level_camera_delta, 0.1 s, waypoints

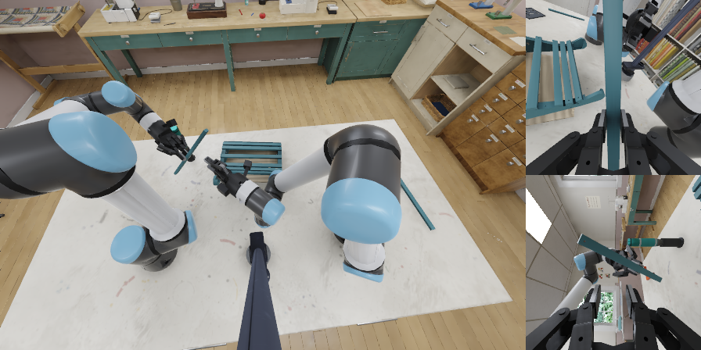R -180 547 354, -78 -1 63, 0 100 1, 36. L -328 612 450, 68 48 -56, -37 -43 -82, 18. Camera 847, 0 87 50, 100 0 0

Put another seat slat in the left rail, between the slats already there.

R500500500500500500500 L551477507455482509482
